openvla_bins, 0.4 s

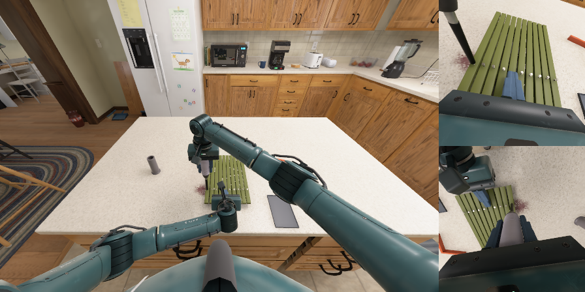R -58 96 600, 0 78 63, -100 3 -4, 34. L 26 213 667, 0 -8 100, 100 0 0, 0. Base. Head 0 39. Camera 635, 0 -78 -63

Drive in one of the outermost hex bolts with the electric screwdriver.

128 130 129 127 88 96 1 128 128 128 128 128 128 0 128 128 128 128 128
